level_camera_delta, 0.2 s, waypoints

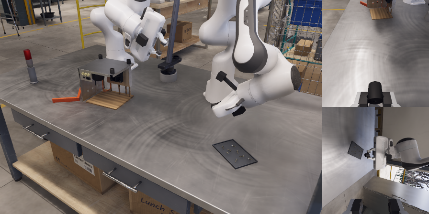R -1 305 1027, 74 46 -50, 38 -89 -25, 36. L 206 476 878, -65 59 47, 59 0 81, 19. Camera 1408, 0 48 88, 100 0 0

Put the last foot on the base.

R516545474490500484500 L461485512512500517481
